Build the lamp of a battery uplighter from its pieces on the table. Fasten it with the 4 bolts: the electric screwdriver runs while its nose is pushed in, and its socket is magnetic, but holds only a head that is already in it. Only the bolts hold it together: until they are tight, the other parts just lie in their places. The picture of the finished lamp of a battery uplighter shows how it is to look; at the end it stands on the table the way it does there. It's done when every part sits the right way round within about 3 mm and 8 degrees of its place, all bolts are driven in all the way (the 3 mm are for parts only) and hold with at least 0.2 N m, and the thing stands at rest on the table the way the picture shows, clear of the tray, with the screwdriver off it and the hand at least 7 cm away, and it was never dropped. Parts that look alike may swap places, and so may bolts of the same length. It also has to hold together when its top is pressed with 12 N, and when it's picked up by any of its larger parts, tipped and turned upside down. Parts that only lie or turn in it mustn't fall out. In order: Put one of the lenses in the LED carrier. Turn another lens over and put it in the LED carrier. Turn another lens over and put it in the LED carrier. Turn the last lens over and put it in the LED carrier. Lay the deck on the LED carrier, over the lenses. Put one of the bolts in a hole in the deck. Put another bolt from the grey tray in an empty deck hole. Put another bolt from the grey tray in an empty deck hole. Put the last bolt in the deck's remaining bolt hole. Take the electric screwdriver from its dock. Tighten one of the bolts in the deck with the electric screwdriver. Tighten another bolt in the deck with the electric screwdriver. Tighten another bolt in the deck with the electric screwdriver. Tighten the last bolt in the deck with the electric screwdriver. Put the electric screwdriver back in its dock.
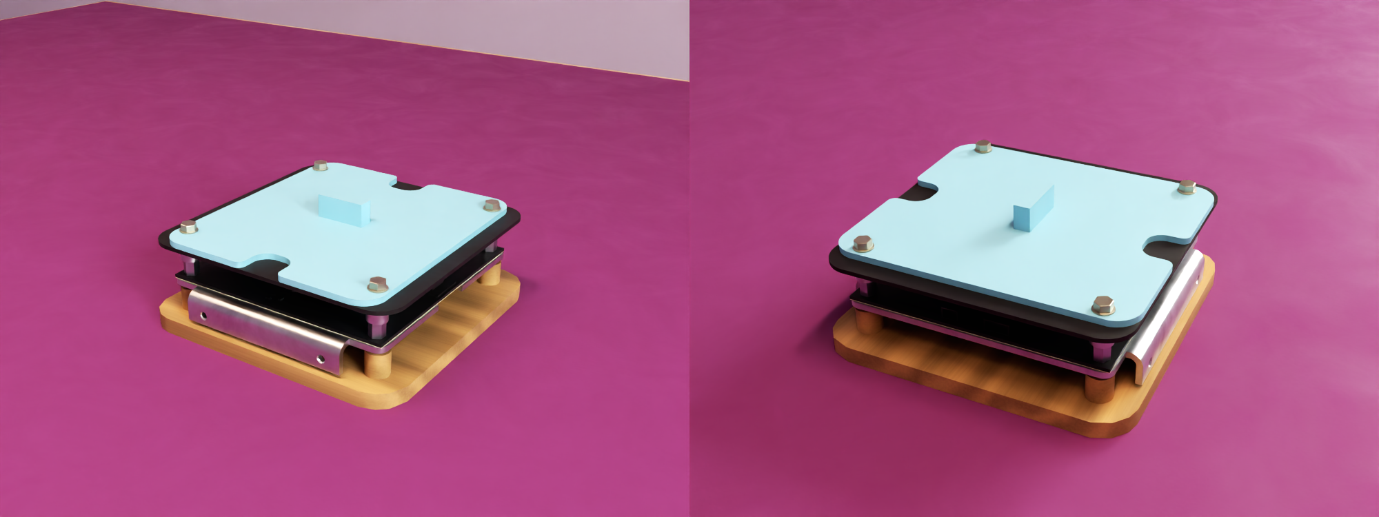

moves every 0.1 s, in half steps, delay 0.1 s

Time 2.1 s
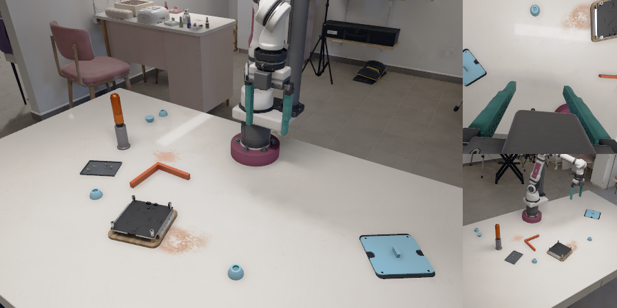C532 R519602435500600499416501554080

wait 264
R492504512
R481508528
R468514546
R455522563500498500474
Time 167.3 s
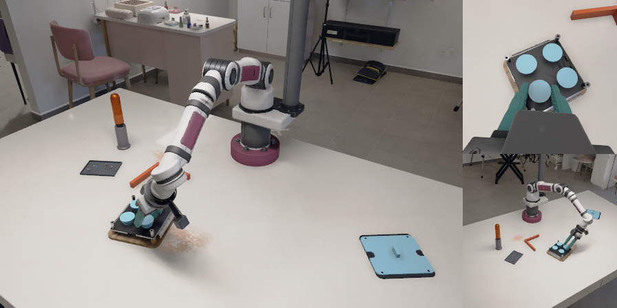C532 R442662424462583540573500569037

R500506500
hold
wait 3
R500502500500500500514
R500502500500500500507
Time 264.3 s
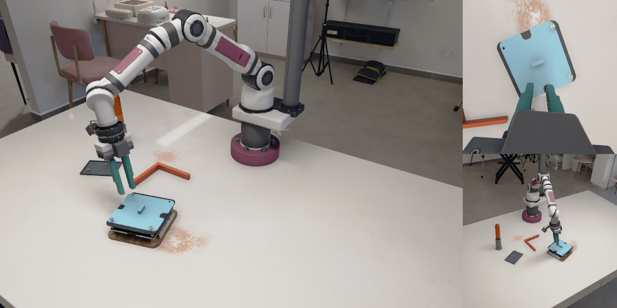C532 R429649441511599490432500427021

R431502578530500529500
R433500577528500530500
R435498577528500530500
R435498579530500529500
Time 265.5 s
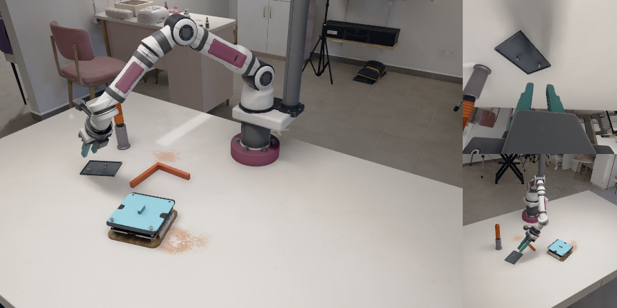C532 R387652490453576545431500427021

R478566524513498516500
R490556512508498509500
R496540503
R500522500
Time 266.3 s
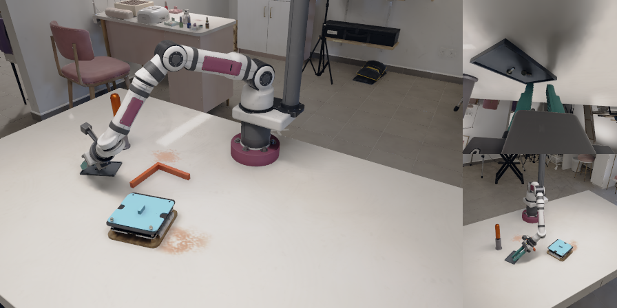C532 R382667496445564553431500427021

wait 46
R500486500500502498500
R500468500498502498500
R504462501489510496500
R509466503480518489500
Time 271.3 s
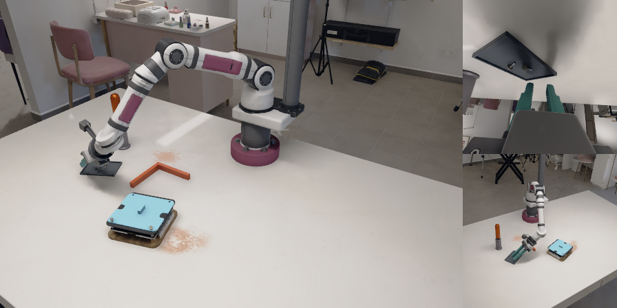C532 R382664496445565553431500428021

R509470504475524486500
R511476506473524487500
R516482511473524487500
R519486515473526487500
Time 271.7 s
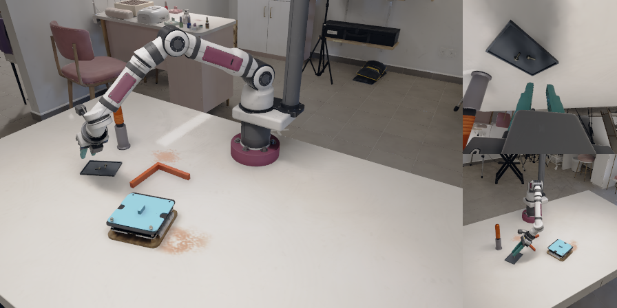C532 R384657497459578548420495440021

R522492518475526486500
R524502520475524486500
R522510518473524487500
R519516517473524487500
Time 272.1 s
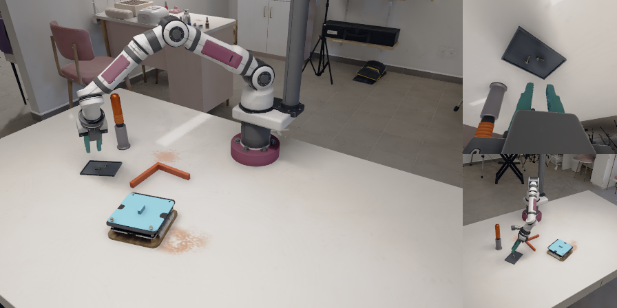C532 R390656501478591535409494459021

R518520511473524487500
R516526507475524486500
R513530502475524486500
R510534500474524489500
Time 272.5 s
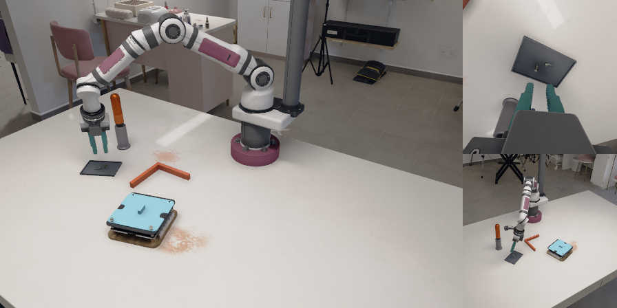C532 R393660503491597522403496475021

R506536499480518491500
R504536497491510496500
R502524498496504499500
hold
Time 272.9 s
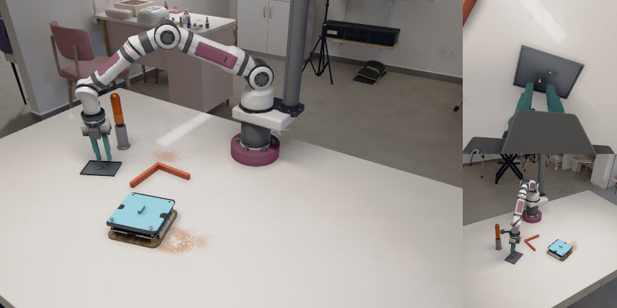C532 R394668502500600509401501489021

hold
hold
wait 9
R500502500500500500492
R500508500
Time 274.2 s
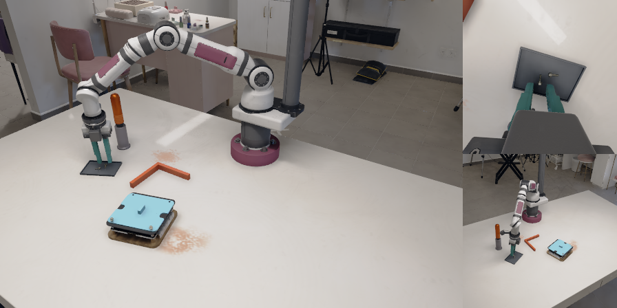C532 R394669502499600508401500489021

R500514502
R500514502
R500512500
hold
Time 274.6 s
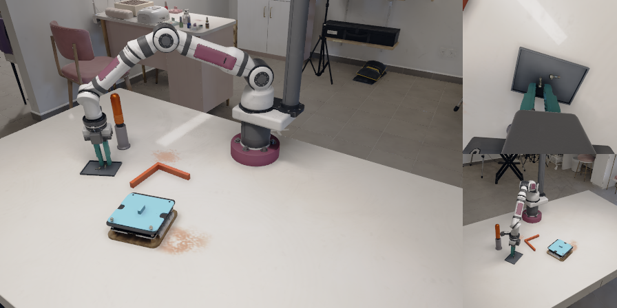C532 R394672503499600508401500489013

R500502500
R500500500500500500487
hold
hold
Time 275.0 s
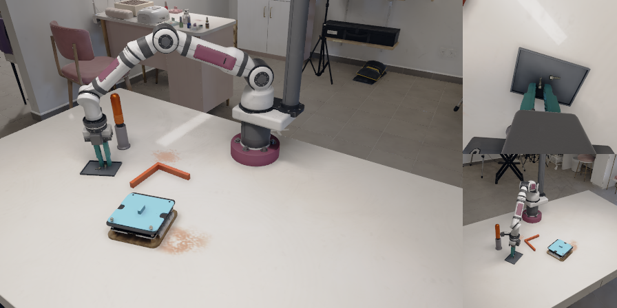C532 R394672502499600508401500489009

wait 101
R500498500
R500484500
R502466498502498500500
R511450492507494505500
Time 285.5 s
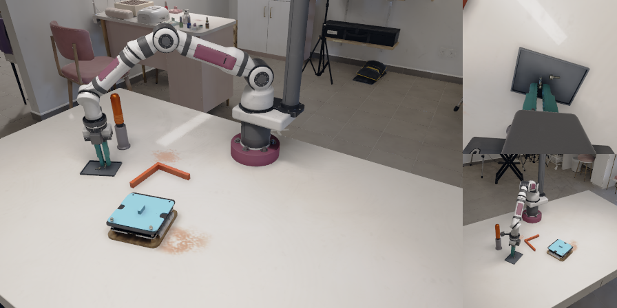C532 R394671502499600508401500489008

R521442484512490510500
R528448475519486513500
R535460467523482514500
R538472463523480516500
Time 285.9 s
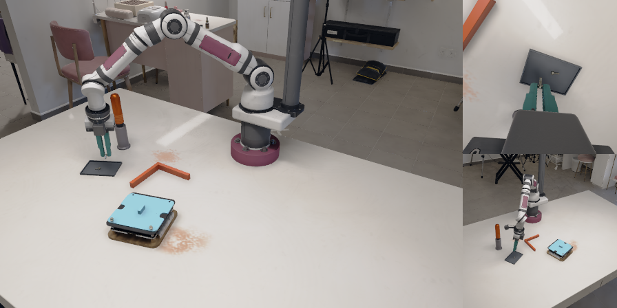C532 R398660499491598516402494482008

R540478462524480518500
R542482462524480518500
R542486462524480518500
R540490460523482516500
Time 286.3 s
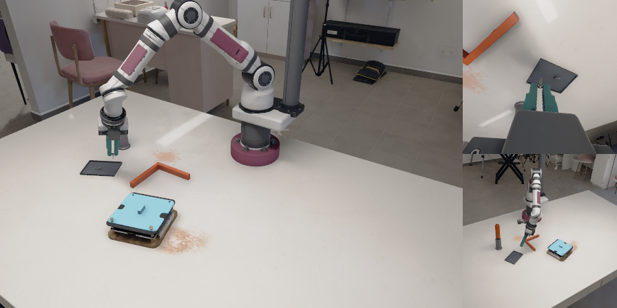C532 R407654491474592530407485465008

R540494460523482516500
R540498460524480518500
R542498460524480518500
R541496458524480518500
